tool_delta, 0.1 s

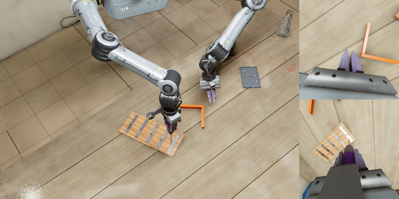R 0 1341 808, 0 100 0, 52 0 -85, 34. L 220 1490 1044, 15 89 -43, -98 19 6, 10. Base. Camera 1563, -6 81 58, 100 7 0

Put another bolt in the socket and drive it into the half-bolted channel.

R487508508500500534466 L468459497498482506500 B500500500
